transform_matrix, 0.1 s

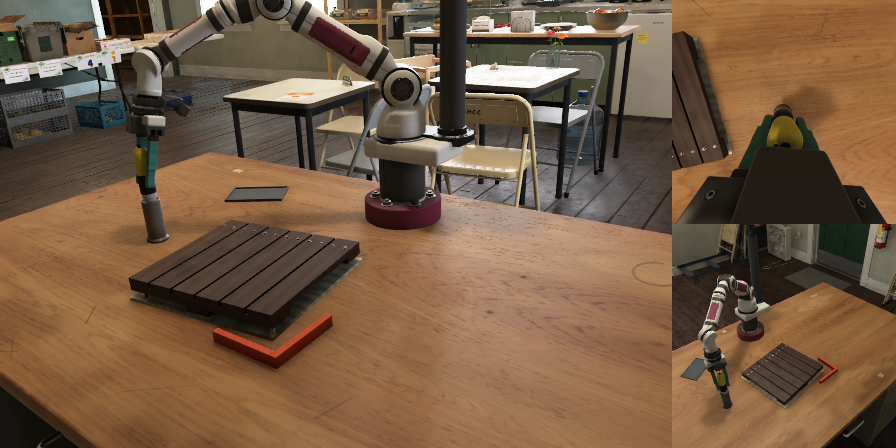R 378 -400 138, 24 -3 -97, -17 -99 -1, 34. Camera 1049 673 506, -71 -59 -38, -62 78 -7
matrix: 0.954 -0.172 0.244 0.378 -0.169 -0.985 -0.034 -0.400 0.247 -0.009 -0.969 0.138; gripper: 0.034

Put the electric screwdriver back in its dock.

matrix: 0.955 -0.172 0.242 0.378 -0.168 -0.985 -0.039 -0.400 0.245 -0.004 -0.970 0.138; gripper: 0.063
